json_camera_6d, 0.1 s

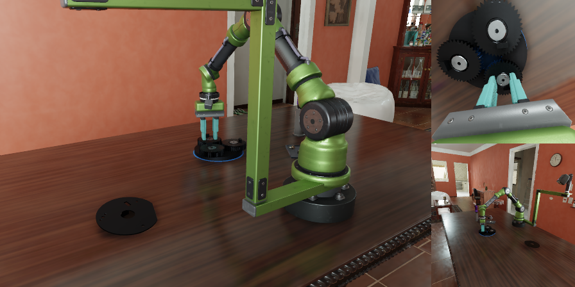R -22 -27 1205, 0 95 33, -98 6 -17, 29. Camera 1175, 0 -94 -33
{"arm": {"position": [-0.022, -0.027, 1.205], "rotation": [0.179, 0.322, -0.930, -0.984, 0.057, -0.169], "gripper": 0.029}}

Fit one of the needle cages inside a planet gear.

{"arm": {"position": [-0.022, -0.028, 1.205], "rotation": [0.179, 0.322, -0.930, -0.984, 0.057, -0.170], "gripper": 0.029}}
